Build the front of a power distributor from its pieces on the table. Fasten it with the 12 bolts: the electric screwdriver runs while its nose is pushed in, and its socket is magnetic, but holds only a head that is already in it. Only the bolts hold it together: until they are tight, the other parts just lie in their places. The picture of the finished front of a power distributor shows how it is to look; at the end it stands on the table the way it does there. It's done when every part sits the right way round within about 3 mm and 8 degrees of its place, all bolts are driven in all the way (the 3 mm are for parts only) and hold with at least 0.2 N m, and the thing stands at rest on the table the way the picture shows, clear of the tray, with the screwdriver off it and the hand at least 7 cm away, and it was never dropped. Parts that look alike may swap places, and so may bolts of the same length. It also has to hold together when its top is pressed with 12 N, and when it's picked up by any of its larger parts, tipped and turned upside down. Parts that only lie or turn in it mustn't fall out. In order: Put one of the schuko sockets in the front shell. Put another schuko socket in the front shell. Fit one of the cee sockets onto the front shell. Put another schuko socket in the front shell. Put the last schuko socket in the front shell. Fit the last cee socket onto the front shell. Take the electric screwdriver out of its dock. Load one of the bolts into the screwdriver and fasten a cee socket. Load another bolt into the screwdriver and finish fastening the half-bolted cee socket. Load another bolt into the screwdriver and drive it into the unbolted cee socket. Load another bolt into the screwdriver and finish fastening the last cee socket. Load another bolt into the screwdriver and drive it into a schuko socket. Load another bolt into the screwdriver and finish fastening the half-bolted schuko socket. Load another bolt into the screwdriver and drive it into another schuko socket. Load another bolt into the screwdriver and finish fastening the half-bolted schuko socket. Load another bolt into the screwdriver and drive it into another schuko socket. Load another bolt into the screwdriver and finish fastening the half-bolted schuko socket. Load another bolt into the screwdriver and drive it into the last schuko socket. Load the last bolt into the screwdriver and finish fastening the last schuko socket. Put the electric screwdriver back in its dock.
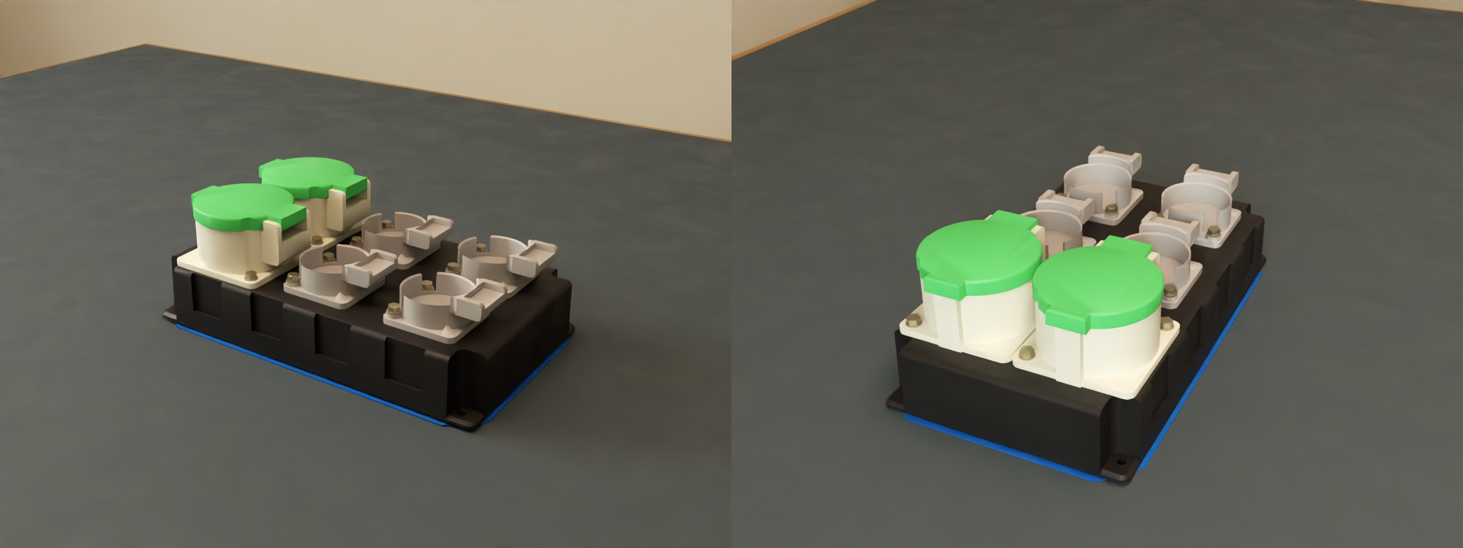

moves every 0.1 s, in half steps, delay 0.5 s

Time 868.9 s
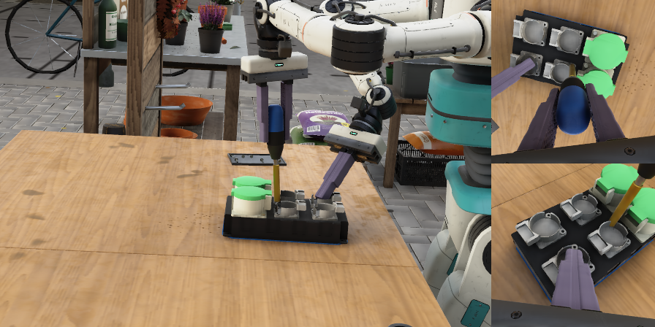C516 R548641663451571449428500569000e560554757 L521609662508600504407508465036e550549592

hold
hold
hold
hold
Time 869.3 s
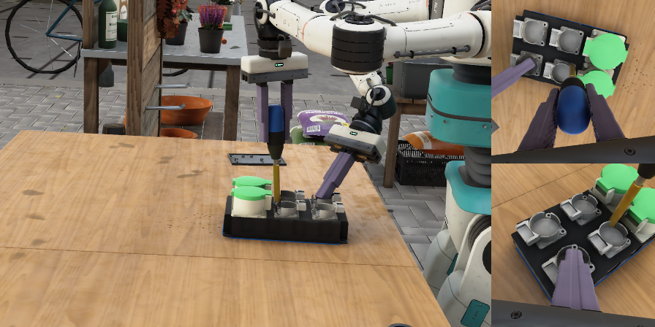C516 R548641663451571449428500569000e560554757 L521609662508600504407508465036e550549592

hold
hold
hold
hold
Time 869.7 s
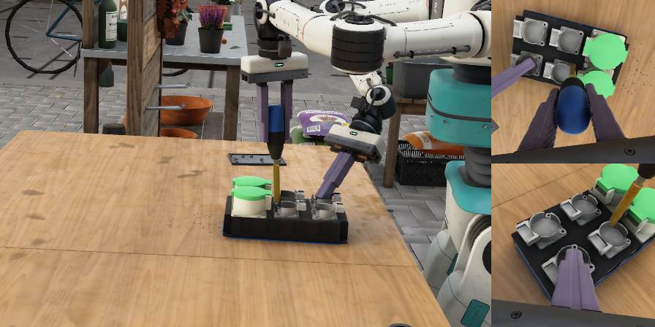C516 R548641663451571449428500569000e560554757 L521609662508600504407508465036e550549592

hold
hold
hold
hold
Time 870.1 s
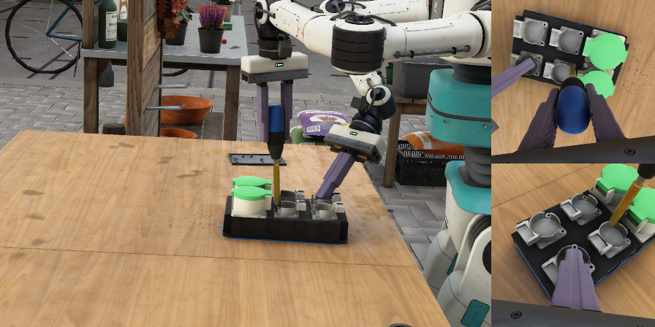C516 R548641663451571449428500569000e560554757 L521609662508600504407508465036e550549592

hold
hold
hold
hold
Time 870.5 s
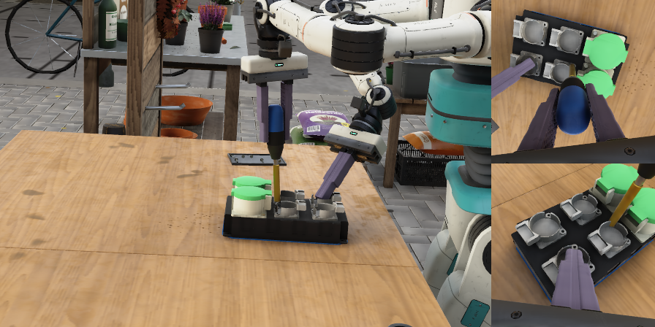C516 R548641663451571449428500569000e560554757 L521609662508600504407508465036e550549592

hold
hold
hold
hold
